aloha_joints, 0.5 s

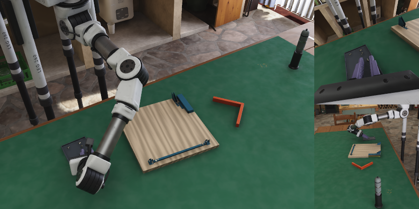R joints 2 87 117 72 44 112 139, 553 -243 29, -77 44 -46, 50 87 0, 17. Torso joints 607. Base. Camera 1219 -586 896, -51 54 -67, 73 69 0
[0.030, 1.515, 2.040, 1.257, 0.764, 1.946, 2.421, 0.16, 0.607, 0.000, 0.000, 0.000]

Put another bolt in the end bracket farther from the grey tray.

[0.016, 1.515, 2.057, 1.288, 0.760, 1.916, 2.414, 0.12, 0.608, 0.000, 0.000, 0.000]
